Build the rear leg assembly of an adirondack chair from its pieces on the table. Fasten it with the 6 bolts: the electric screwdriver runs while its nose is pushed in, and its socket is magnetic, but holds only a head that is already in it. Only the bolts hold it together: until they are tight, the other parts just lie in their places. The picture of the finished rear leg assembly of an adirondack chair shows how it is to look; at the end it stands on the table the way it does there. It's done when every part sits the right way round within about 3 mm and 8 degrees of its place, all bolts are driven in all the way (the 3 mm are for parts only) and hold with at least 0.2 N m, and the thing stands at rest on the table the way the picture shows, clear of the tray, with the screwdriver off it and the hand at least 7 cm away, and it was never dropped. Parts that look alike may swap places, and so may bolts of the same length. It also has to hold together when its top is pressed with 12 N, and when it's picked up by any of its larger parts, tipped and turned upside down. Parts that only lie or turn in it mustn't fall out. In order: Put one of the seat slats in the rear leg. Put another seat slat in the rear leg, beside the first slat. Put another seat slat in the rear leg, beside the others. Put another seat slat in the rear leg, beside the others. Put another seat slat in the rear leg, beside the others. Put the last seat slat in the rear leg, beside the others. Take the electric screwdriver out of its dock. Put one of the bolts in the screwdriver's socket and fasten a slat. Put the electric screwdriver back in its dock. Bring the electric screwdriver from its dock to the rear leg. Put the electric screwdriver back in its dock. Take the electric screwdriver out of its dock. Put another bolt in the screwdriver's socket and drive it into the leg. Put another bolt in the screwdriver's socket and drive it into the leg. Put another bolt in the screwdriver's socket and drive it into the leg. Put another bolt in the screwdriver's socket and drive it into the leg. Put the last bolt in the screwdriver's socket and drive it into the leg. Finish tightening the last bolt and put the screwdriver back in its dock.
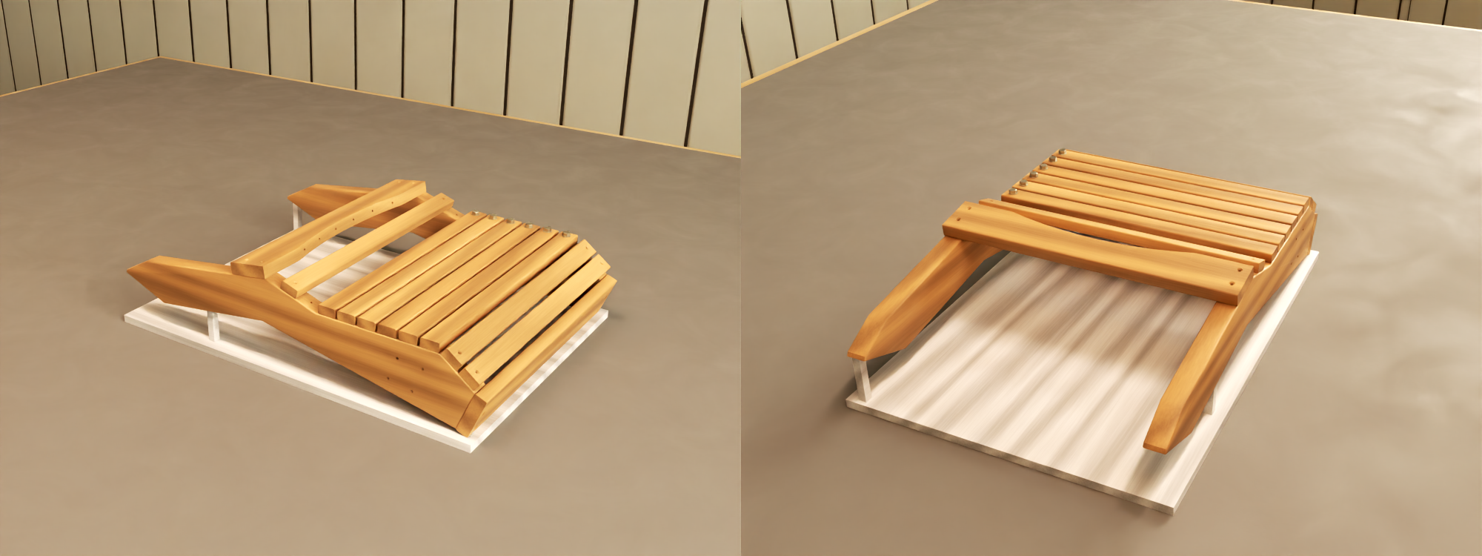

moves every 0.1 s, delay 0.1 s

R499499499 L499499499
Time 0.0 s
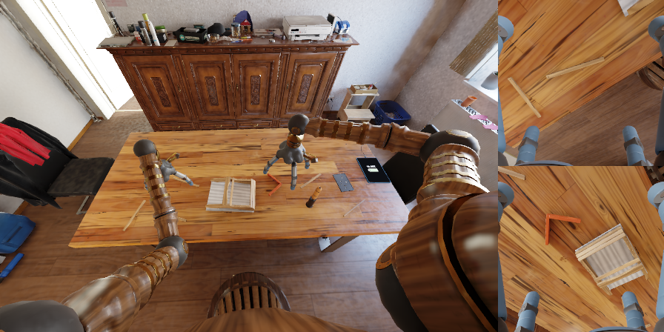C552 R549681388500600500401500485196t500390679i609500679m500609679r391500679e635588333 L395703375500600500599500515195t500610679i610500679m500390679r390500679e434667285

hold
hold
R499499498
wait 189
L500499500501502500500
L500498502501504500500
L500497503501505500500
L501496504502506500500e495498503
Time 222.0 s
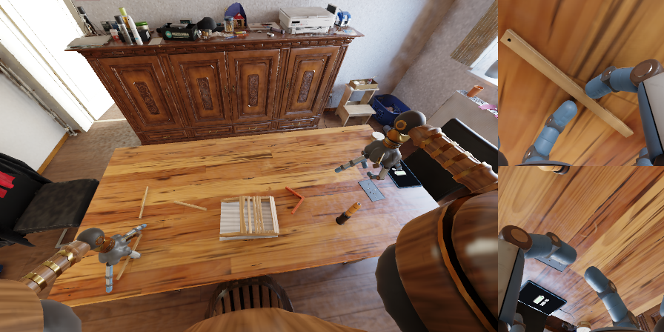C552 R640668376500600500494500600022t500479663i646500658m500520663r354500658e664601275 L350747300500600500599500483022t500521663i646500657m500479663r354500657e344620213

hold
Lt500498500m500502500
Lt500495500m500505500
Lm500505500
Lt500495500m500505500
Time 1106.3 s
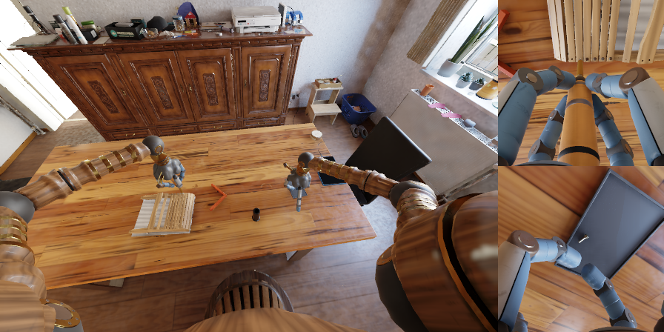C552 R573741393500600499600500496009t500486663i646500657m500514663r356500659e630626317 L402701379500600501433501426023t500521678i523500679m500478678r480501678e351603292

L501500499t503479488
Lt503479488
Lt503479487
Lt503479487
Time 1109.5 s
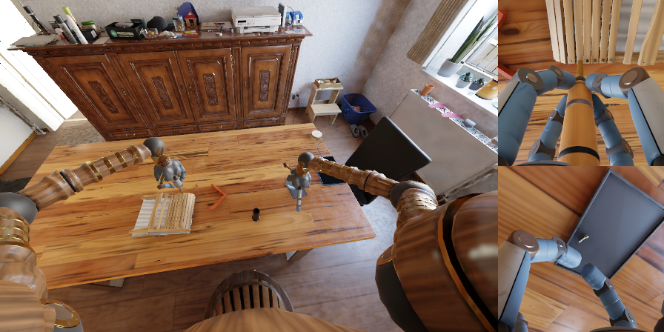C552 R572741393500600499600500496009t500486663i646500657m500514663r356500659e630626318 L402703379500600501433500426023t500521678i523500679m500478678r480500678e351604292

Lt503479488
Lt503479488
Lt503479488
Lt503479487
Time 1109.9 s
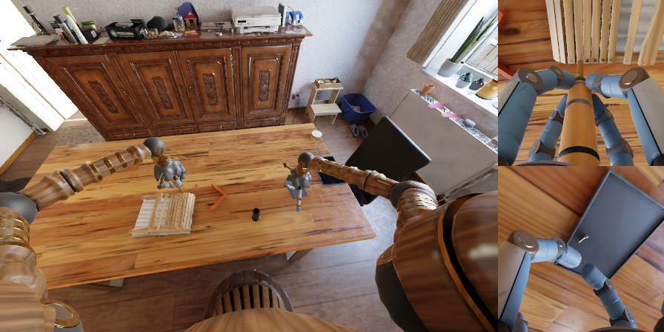C552 R572741393500600499600500496009t500486663i646500657m500514663r356500659e630626318 L402703379500600501433500426023t500521678i523500679m500478678r480500678e351604292

Lt503479487
Lt503479487
Lt503479488
L501499499t503479488
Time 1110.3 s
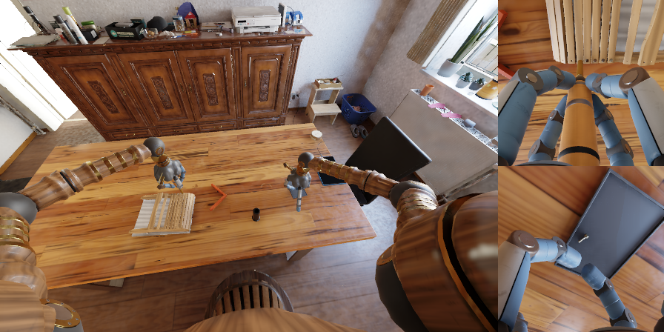C552 R572741393500600499600500496009t500486663i646500657m500514663r356500659e630626318 L402703379500600501433500426023t500521678i523500679m500478678r480500678e351604292

Lt503479488
L502500498t503479487
L502500498t504479487
L502500499t503479487
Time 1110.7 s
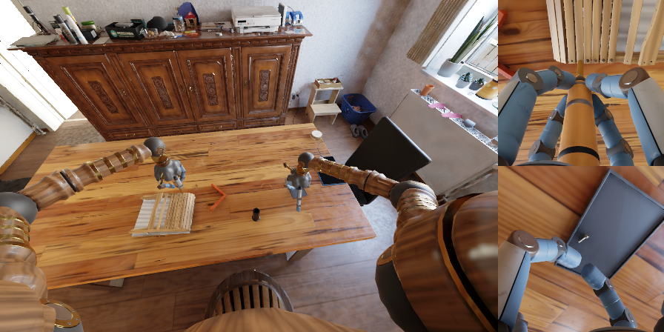C552 R573741393500600499600500496009t500486663i646500657m500514663r356500659e630626318 L403703379500600501433500426023t500521678i523500679m500478678r480501678e351604292

Lt503479487i467500478
Lt503479487
Lt503479487
L499499499500500499500t503479488i467500479
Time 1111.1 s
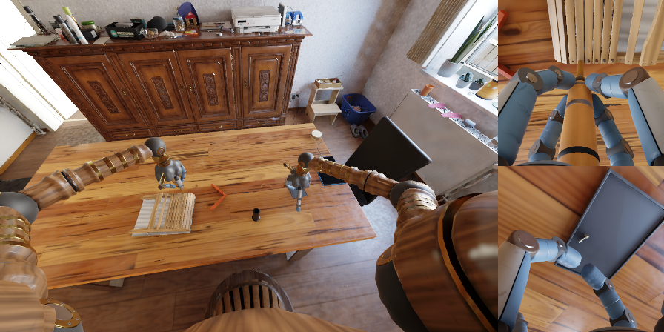C552 R572741393500600499600500496009t500486663i646500657m500514663r356500659e630626318 L403704379500600501433500426023t500521678i523500679m500478678r480501678e352604293

Lt503479488
Lt503479488
Lt504479488
Lt504479487
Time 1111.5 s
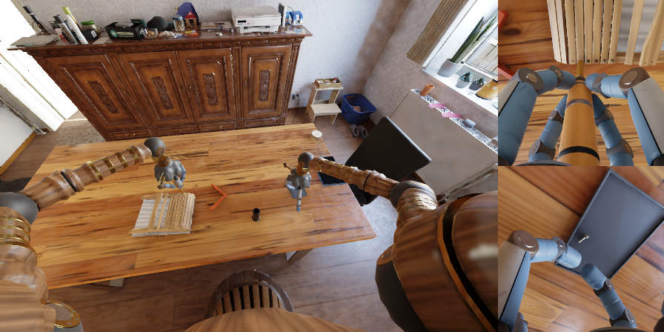C552 R573741393500600499600500496009t500486663i646500657m500514663r356500659e630626318 L403704379500600500433501426023t500521678i523500679m500478678r480501678e351604292

Lt504479487
Lt504479487
Lt504479488
Lt504479488
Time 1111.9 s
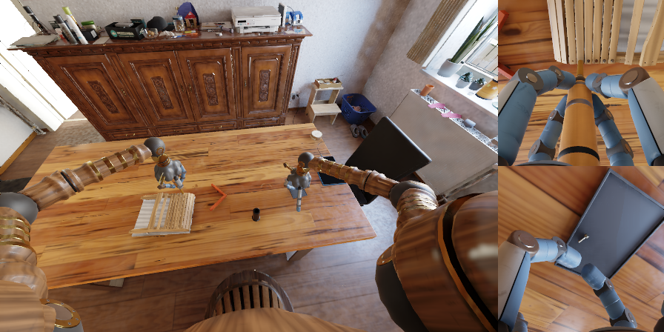C552 R572741393500600499600500496009t500486663i646500657m500514663r356500659e630626318 L403704379500600500433501426023t500521678i523500679m500478678r480501678e351604292

Lt504479487
Lt504479487
Lt504479487
Lt504479487
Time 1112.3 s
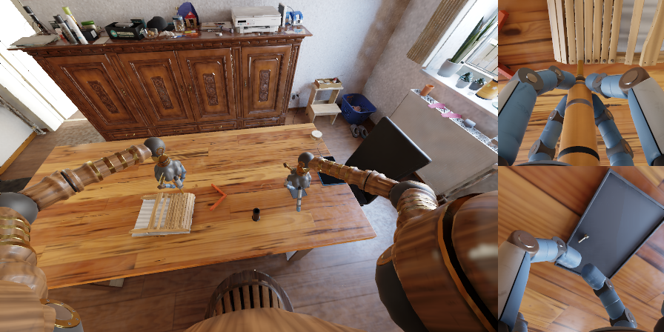C552 R573741393500600499600500496009t500486663i646500657m500514663r356500659e630626318 L403704379500600500433501426023t500521678i523500679m500478678r480501678e351604292

Lt504479488
Lt504479488
Lt504479487m500529481
Lt504479487
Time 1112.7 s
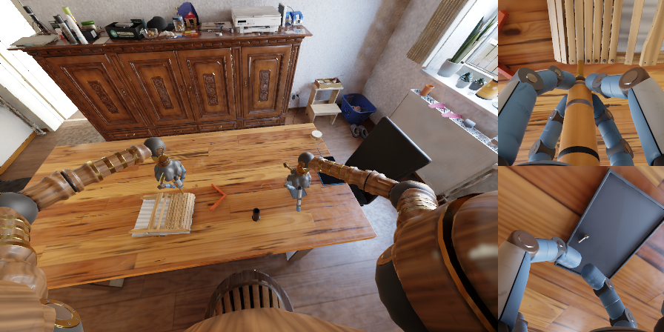C552 R573741393500600499600500496009t500486663i646500657m500514663r356500659e630626318 L403704379500600500433501426023t500521678i523500679m500478678r480501678e351604292

Lt504479487
Lt503479487i467500478
Lt503479487
Lt503479487m501529481
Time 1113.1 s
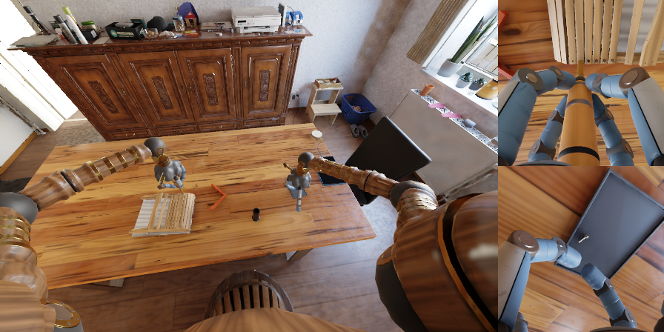C552 R573741393500600499600500496009t500486663i646500657m500514663r356500659e630626318 L403704379500600500433501426023t500521678i523500679m500478678r480501678e351604292

Lt503479487
Lt503479487
Lt503479487
Lt503479487
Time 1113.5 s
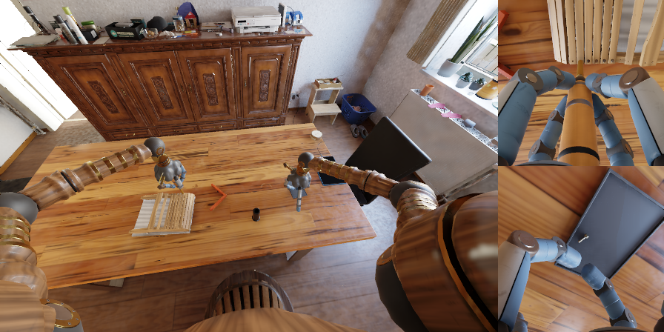C552 R573741393500600499600500496009t500486663i646500657m500514663r356500659e630626318 L403704379500600500433501426023t500521678i523500679m500478678r480501678e351604292

Lt503479487
Lt503479487
Lt503479487
Lt503479487
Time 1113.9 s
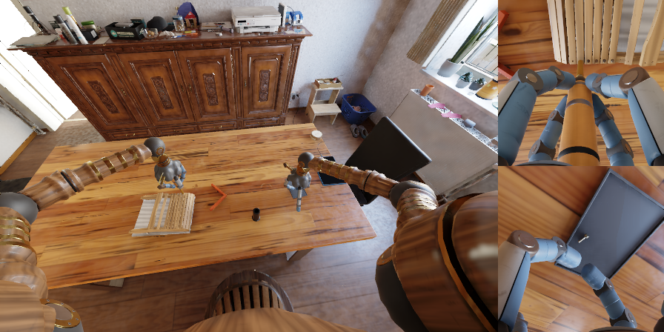C552 R573741393500600499600500496009t500486663i646500657m500514663r356500659e630626318 L403704379500600500433501426023t500521678i523500679m500478678r480501678e351604292

Lt503479487
Lt503479487
Lt503479487
Lt503479487
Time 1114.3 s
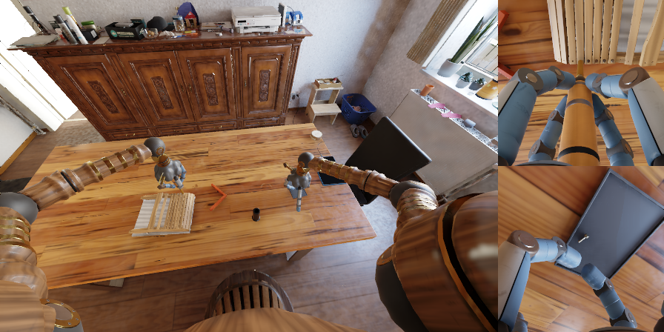C552 R572741393500600499600500496009t500486663i646500657m500514663r356500659e630626318 L403704379500600500433501426023t500521678i523500679m500478678r480501678e351604292

Lt503479487
Lt503479487
Lt503479487
Lt503479487
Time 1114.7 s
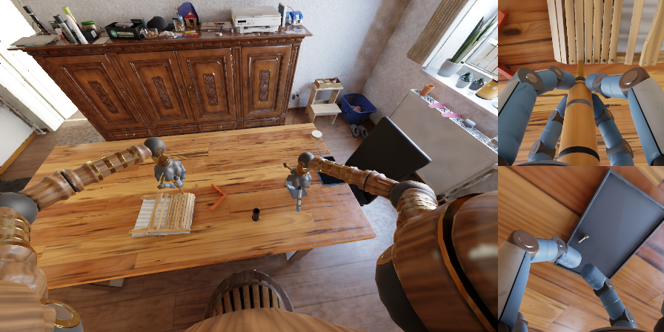C552 R573741393500600499600500496009t500486663i646500657m500514663r356500659e630626318 L403704379500600500433501426023t500521678i523500679m500478678r480501678e351604292

Lt503479487m502529481
Lt503479487i467501478
Lt503479488
Lt503479487i467501479
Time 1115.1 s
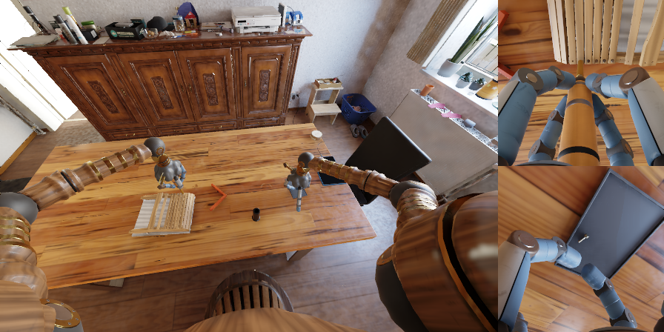C552 R573741393500600499600500496009t500486663i646500657m500514663r356500659e630626318 L403704379500600500433501426023t500521678i523500679m500478678r480501678e351604292

Lt503479487
Lt503479487
Lt503480488i469500480m501528482
L500500499t502490495i484500492m500514493r512500494
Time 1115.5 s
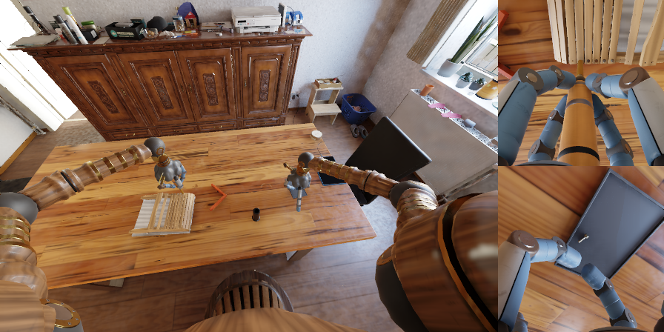C552 R573741393500600499600500496009t500486663i646500657m500514663r356500659e630626318 L403704379500600500433501426023t500521678i523500679m501478678r480500678e351604292

Lt500501500i499500500m500501500r500500501
Li501500500m500499500r499500500
Lt500501499i501500499m500499499r499500499
Lt500500499m500499499r499500499
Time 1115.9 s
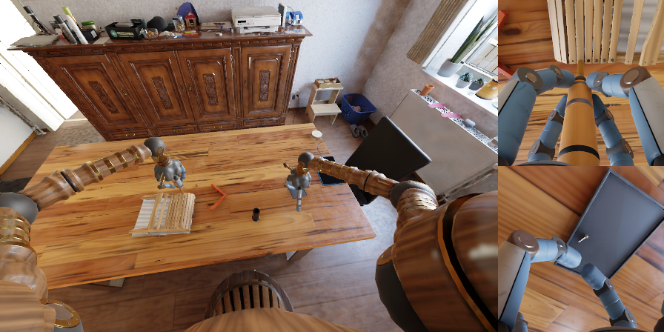C552 R572741393500600499600500496009t500486663i646500657m500514663r356500659e630626318 L403703380500600501433501426027t500523679i525500680m500477679r478501679e351604293

hold
hold
L500501498
Li499500500
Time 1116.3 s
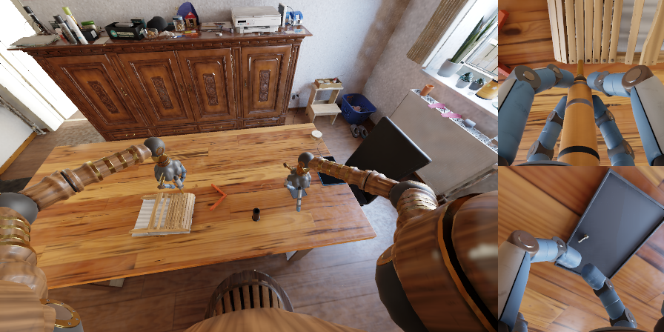C552 R572741393500600499600500496009t500486663i646500657m500514663r356500659e630626318 L403704380501600500433501426029t500524678i526500679m500475678r477501678e351604292

L500502498
hold
hold
Lr501500500
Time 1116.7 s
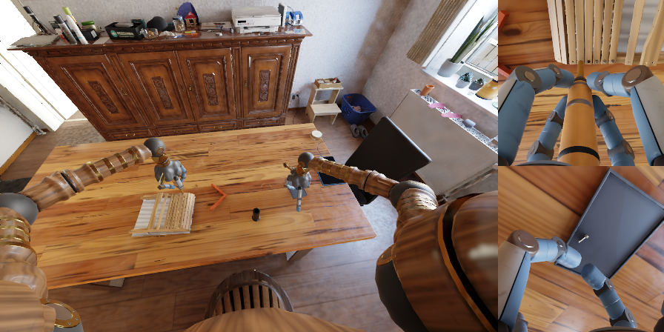C552 R572741393500600499600500496009t500486663i646500657m500514663r356500659e630626318 L403704379501600501433501426029t500524678i526500679m500475678r477501678e351604292

hold
hold
Lt500499500
hold
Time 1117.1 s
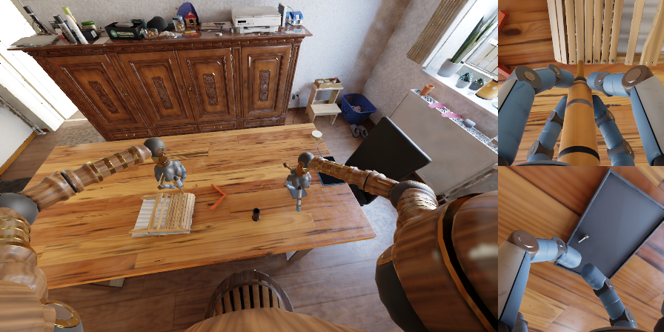C552 R572741393500600499600500496009t500486663i646500657m500514663r356500659e630626318 L403704379501600501433501426029t500524678i526500679m500475678r477501679e351604292

Lr501499499
hold
hold
hold
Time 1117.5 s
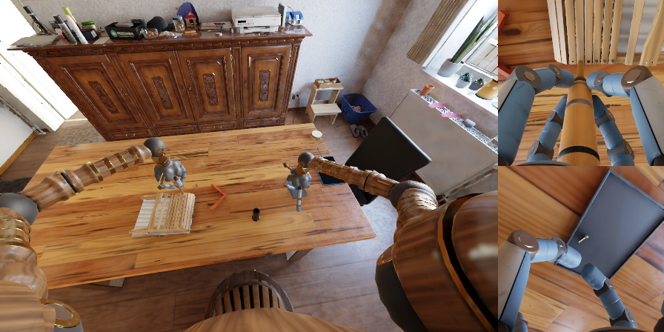C552 R572741393500600499600500496009t500486663i646500657m500514663r356500659e630626318 L403704379501600501433501426029t500524679i526500679m500475678r477500678e351604292

Lm500501500
hold
hold
hold
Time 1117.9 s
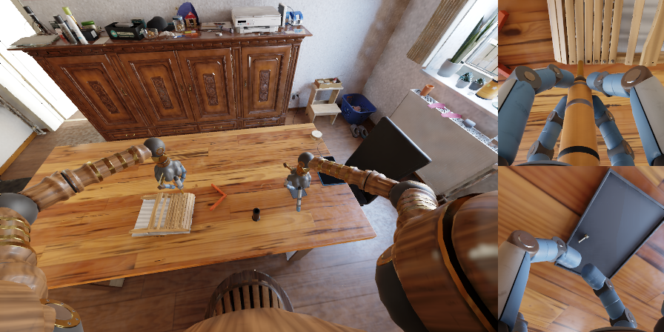C552 R572741393500600499600500496009t500486663i646500657m500514663r356500659e630626318 L403704379501600501433501426029t500524679i526500679m500475679r477500678e351604292

Lr502500500
Lr502500499
hold
hold
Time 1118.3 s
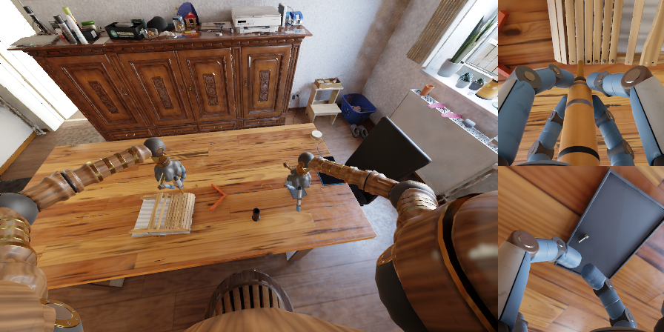C552 R572741393500600499600500496009t500486663i646500657m500514663r356500659e630626318 L403704379501600501433501426028t500524679i526500679m500476679r478500678e351604292

Lm501501499
hold
Lr501501499
Li499500499m500502500
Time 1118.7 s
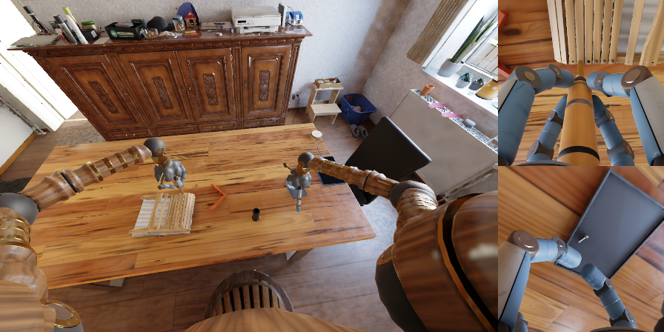C552 R572741393500600499600500496009t500486663i646500657m500514663r356500659e630626318 L403704379501600501433501426028t500524679i526500679m501476678r478500678e351604292

L500501499t500500499
hold
Lr502500500
hold
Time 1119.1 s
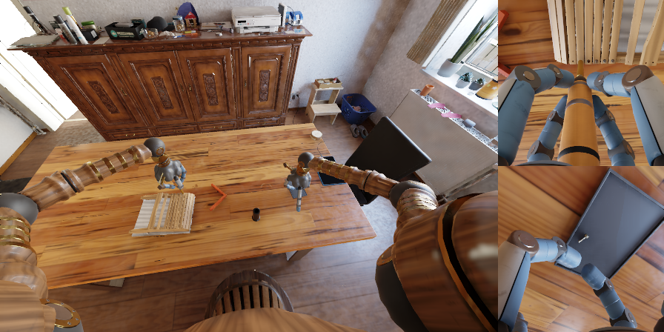C552 R572741393500600499600500496009t500486663i646500657m500514663r356500659e630626318 L403704379501600501433501426028t500524678i526500679m501476679r478501678e351604292

Lt500499500i499500500
hold
Lm500501499
Lr501499500
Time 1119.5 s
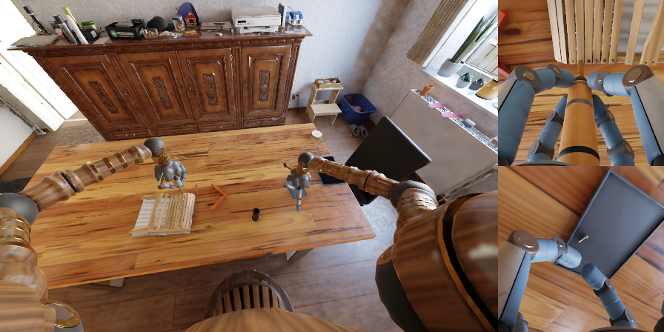C552 R572741393500600499600500496009t500486663i646500657m500514663r356500659e630626318 L403704379501600501433501426028t500524678i526500679m501476679r478501678e351604292

Lt500499500
hold
hold
hold
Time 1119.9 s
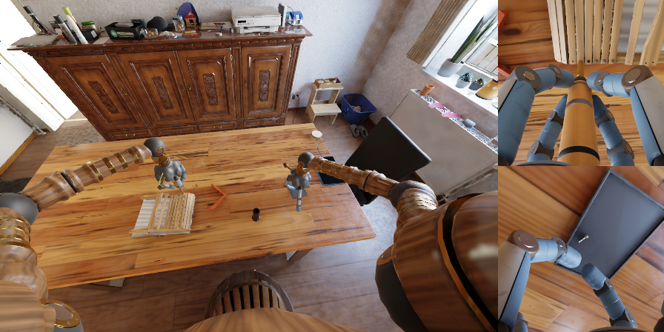C552 R572741393500600499600500496009t500486663i646500657m500514663r356500659e630626318 L403704379501600501433501426028t500524678i526500679m501476678r478500679e351604292

Lr501500499
hold
hold
hold
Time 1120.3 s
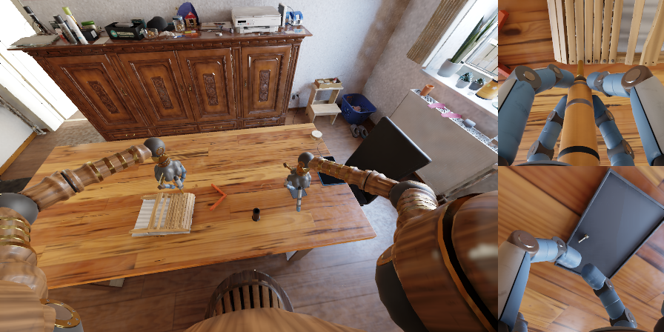C552 R572741393500600499600500496009t500486663i646500657m500514663r356500659e630626318 L403704379501600501433501426028t500524678i526500679m501476678r478500678e351604292

Li498500500
hold
Lt500499499
hold
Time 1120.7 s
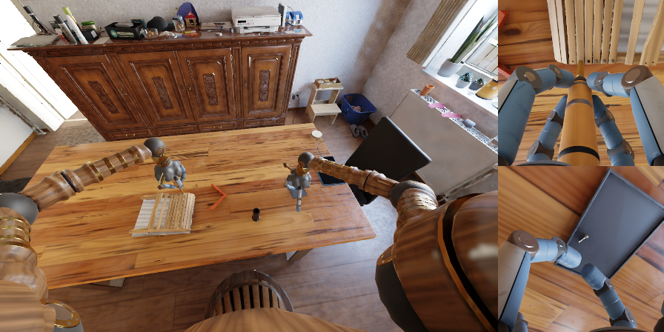C552 R572741393500600499600500496009t500486663i646500657m500514663r356500659e630626318 L403704379501600501433501426028t500524678i525500679m501476678r478500678e351604292

Lt500499500i497499499
Lt500495498i490500495m499508496r508500496
Lt500490496i484500492m499515493r514500493
Lt500488494i480500490m500518491r518500491
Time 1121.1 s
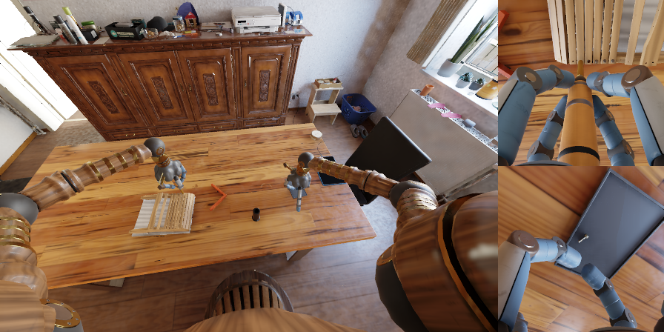C552 R572741393500600499600500496009t500486663i646500657m500514663r356500659e630626318 L403704379501600500433501426026t500523678i524500679m500477678r478500678e351604292

Li481500490
L499502499
L500503499
L500505499e502500503
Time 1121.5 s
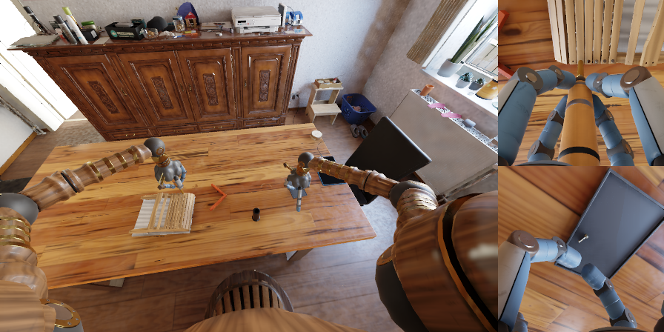C552 R572741393500600499600500496009t500486663i646500657m500514663r356500659e630626318 L403704379501600500433501426025t500522678i523501679m501478678r479500678e351604292

L500506498
L500507498
L500508498r516500491
L500509498i482499490
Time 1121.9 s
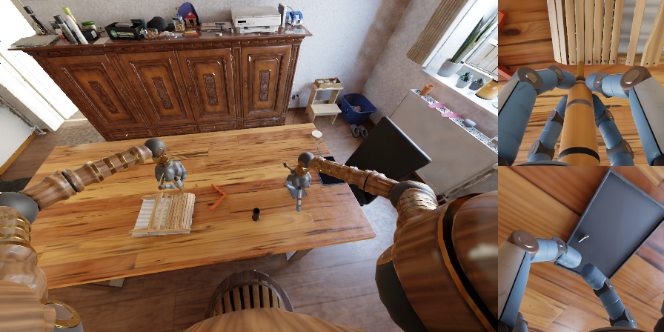C552 R572741393500600499600500496009t500486663i646500657m500514663r356500659e630626318 L403705380501600501433501426024t500522678i523501678m501478678r479500678e351604293

Li481499490
L499510498
L499511499
L499511498
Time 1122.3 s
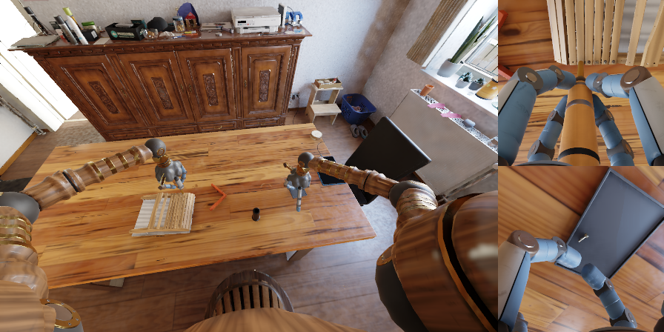C552 R572741393500600499600500496009t500486663i646500657m500514663r356500659e629626318 L402705380500600501433501426024t500522678i523501678m501478678r479500678e351604294

L499512498
hold
L499513498
hold
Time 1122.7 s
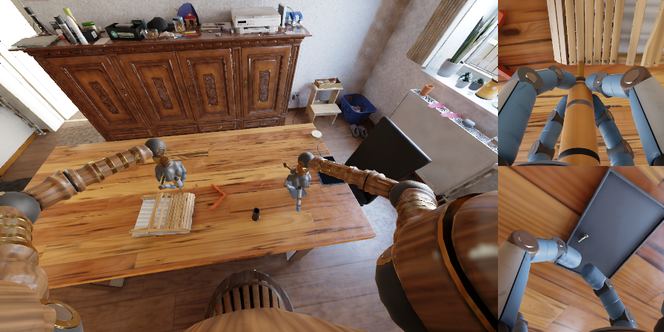C552 R572741394500600500600500496009t500486663i646500657m500514663r356500659e629626319 L402705380500600500433501426024t500522678i523501678m501478678r479500677e351605294

L500514497
L499514498501500500500
L499515498
L499516498
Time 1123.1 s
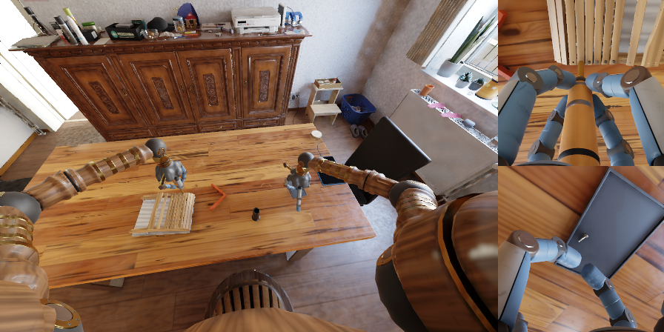C552 R572741394500600500600500496009t500486663i646500657m500514663r356500659e629626319 L402705381500600501433501426024t500522678i523501678m501478677r480500677e351605294

hold
L499516497
L499517497
hold
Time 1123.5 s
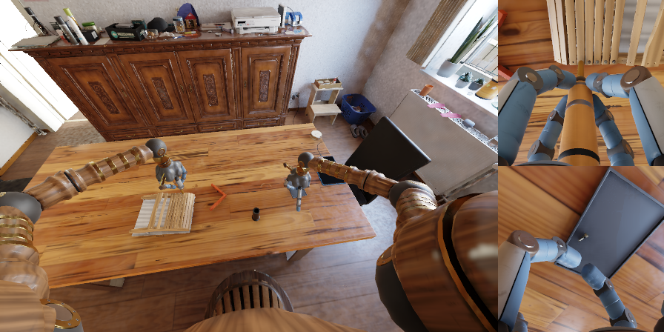C552 R572741394500600500600500496009t500486663i646500657m500514663r356500659e629626319 L402706381500600501433501426024t500522678i523501678m501478677r479501677e351605295

hold
hold
L499517498
hold
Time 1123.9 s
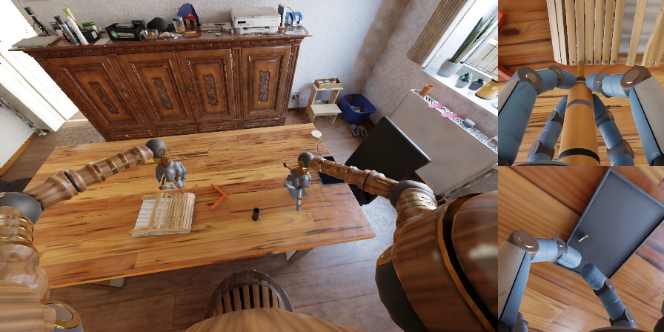C552 R572741394500600500600500496009t500486663i646500657m500514663r356500659e629626319 L402706381500600501433501426024t500522678i523501678m501478677r479501677e351605294

hold
hold
hold
hold
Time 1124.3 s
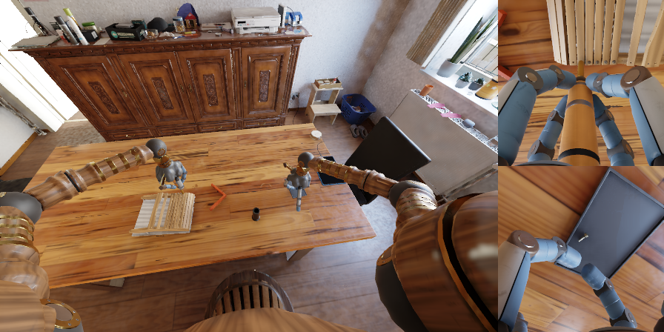C552 R572741394500600500600500496009t500486663i646500657m500514663r356500659e629626319 L402706381500600501433501426024t500522678i523501678m501478677r479501677e352605295

L498517498
hold
hold
L499517498
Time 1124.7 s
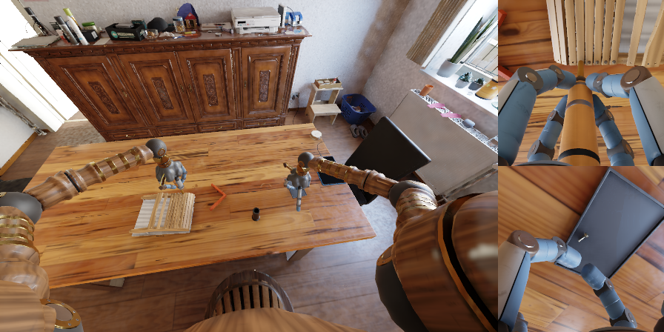C552 R572741394500600500600500496009t500486663i646500657m500514663r356500659e629626319 L402706381500600501433501426024t500522678i523501678m501478677r480501677e352605295

hold
hold
L499517498
hold
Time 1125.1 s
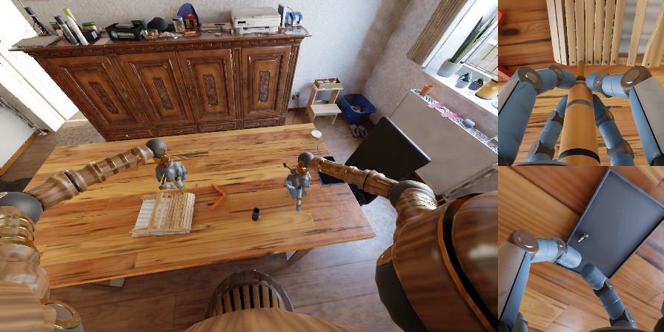C552 R572741394500600500600500496009t500486663i646500657m500514663r356500659e629626319 L402706381500600501433501426024t500522678i523501678m501478677r480501677e352605295

hold
L499517497
hold
L499509498
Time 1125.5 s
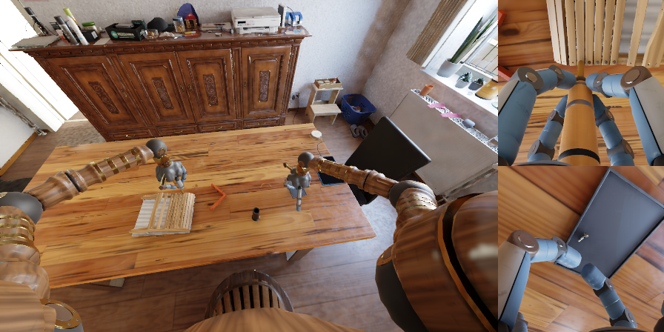C552 R572741394500600500600500496009t500486663i646500657m500514663r356500659e629626319 L402706381500600500433501426024t500522678i523501678m501478677r480501677e352605295

L499499498
L499497498
Li487518493m512510494r511490494
L501500495t500488493i488522494m509507496
